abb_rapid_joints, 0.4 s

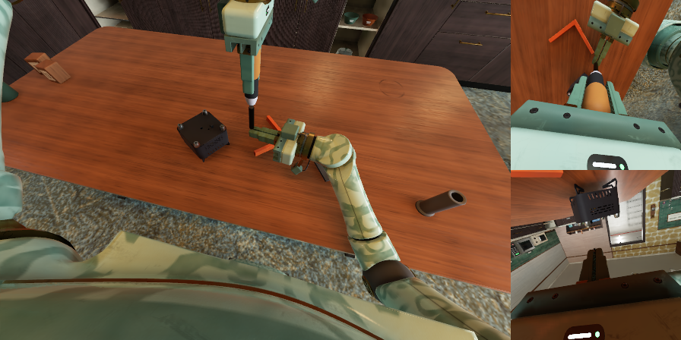R joints 32 6 -31 103 -118 62 110, 487 95 134, 17 98 -9, -99 17 0, 3. L joints 126 28 -93 98 150 -117 20, 489 101 279, 0 1 -100, -100 0 0, 34. Torso joints 226. Base. Head 14 60. Camera 181 16 482, 48 12 -87, 24 -97 0
T_ROB_R: MoveAbsJ [31.7,6.4,-31.2,103.0,-118.5,61.8,110.3], vmax, fine, tool0;
T_ROB_R: g_MoveTo 2.8;
T_ROB_L: MoveAbsJ [125.7,27.6,-92.8,98.3,150.2,-117.3,20.3], vmax, fine, tool0;
T_ROB_L: g_MoveTo 34.1;
Set_torso [226.0];
Set_base [0.0,0.0,0.0];
Set_head [14.0,60.3];

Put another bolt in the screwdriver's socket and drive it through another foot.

T_ROB_R: MoveAbsJ [31.7,6.4,-31.2,103.0,-118.5,61.7,110.3], vmax, fine, tool0;
T_ROB_R: g_MoveTo 0.0;
T_ROB_L: MoveAbsJ [124.7,27.7,-92.8,99.0,148.8,-116.5,20.3], vmax, fine, tool0;
T_ROB_L: g_MoveTo 0.4;
